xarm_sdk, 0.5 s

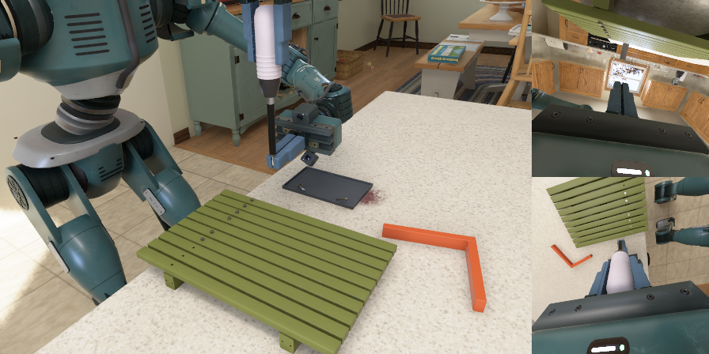R 470 -21 284, 0 1 -100, -100 0 0, 33. L 470 -9 121, 0 -99 -13, 100 0 0, 2. Base. Camera 780 -465 394, -52 71 -48, 82 57 -4
right.set_servo_cartesian([470.0, -21.0, 284.4, -179.8, 0.3, -89.9])
right.set_gripper_position(257)
left.set_servo_cartesian([469.5, -9.2, 120.6, 179.5, 82.7, 89.7])
left.set_gripper_position(13)
base.move(0.0, 0.0, 0.0)

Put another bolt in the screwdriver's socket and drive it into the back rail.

right.set_servo_cartesian([469.6, -21.2, 281.9, -179.9, 0.1, -89.8])
right.set_gripper_position(0)
left.set_servo_cartesian([469.1, -10.2, 124.6, 179.1, 83.2, 89.2])
left.set_gripper_position(0)
